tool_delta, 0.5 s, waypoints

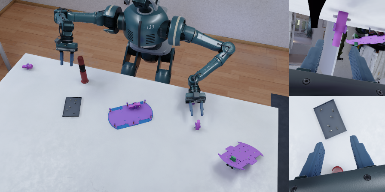R -441 1148 1285, -8 85 -52, -99 0 16, 46. L 296 1311 1051, 3 26 -97, 100 0 3, 46. Base. Camera 1378, 0 74 67, 100 0 0

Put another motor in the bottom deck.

R500500500 L500502513500500500486 B500500500
